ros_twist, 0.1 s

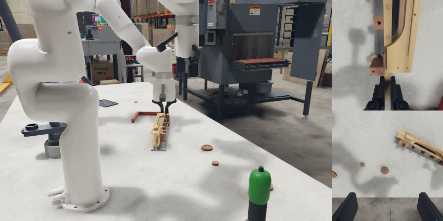R 435 -158 1057, 0 0 -100, 0 100 0, 89. L 460 134 834, 1 0 -100, -91 42 0, 8. Camera 37 -1019 1201, 34 90 -29, 94 -35 -1

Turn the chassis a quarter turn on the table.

right_twist: {linear: {x: 0.000, y: 0.000, z: 0.000}, angular: {x: 0.00, y: 0.00, z: 0.00}}
right_gripper: {position: 0.089}
left_twist: {linear: {x: -0.083, y: 0.034, z: 0.000}, angular: {x: 0.01, y: 0.00, z: 0.73}}
left_gripper: {position: 0.000}
